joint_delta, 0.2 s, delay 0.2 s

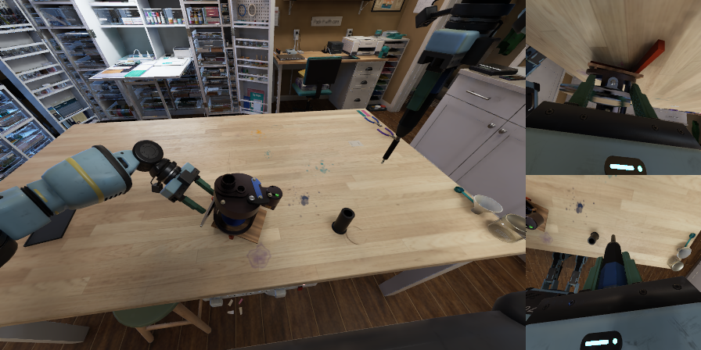R joints 147 51 -94 76 104 -111 4, 538 -388 385, 0 0 -100, 39 -92 0, 32. L joints 104 35 -88 71 125 -73 94, 554 131 89, -25 -65 -72, 93 -36 0, 62. Torso joints 393. Base. Head -6 45. Camera 200 -9 539, 70 -8 -71, -11 -99 0

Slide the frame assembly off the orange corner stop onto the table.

R501499500499500499500469 L497498500500498504500500 B500500500
